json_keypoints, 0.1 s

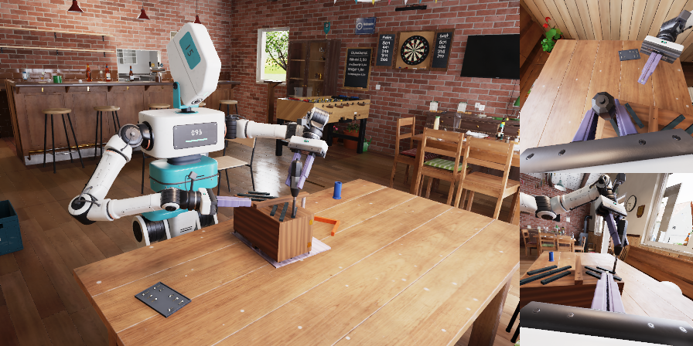R 489 -7 990, 42 90 -11, 91 -43 0, 2. L 592 115 1065, 14 -55 -82, -97 -26 0, 34. Base. Camera 1385 -744 1457, -72 63 -30, 65 76 4
{"right": {"points": [438.1, -115.2, 1003.8, 479.0, -2.6, 990.5, 498.5, -11.8, 990.4]}, "left": {"points": [575.0, 181.1, 1163.4, 566.1, 107.7, 1065.0, 618.5, 121.6, 1064.9]}, "base": [0.0, 0.0, 0.000]}

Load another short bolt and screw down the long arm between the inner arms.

{"right": {"points": [446.7, -96.4, 1002.9, 488.5, 15.7, 989.5, 506.6, 7.2, 989.4]}, "left": {"points": [574.3, 180.9, 1183.9, 570.3, 108.3, 1086.0, 613.1, 119.6, 1085.8]}, "base": [-0.1, 0.0, 0.000]}
